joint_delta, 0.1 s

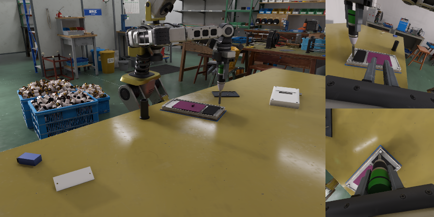R joints 98 31 -92 74 -84 94 -16, 535 -173 185, 0 0 -100, 87 -50 1, 37. L joints 69 45 -91 102 -18 30 -96, 419 -20 154, 0 -98 -17, -100 0 0, 18. Torso joints 344. Base. Camera 955 -1370 490, -50 79 -36, 85 53 0

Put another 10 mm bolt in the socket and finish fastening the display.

R497500499502498496502490 L500500500500500500499500
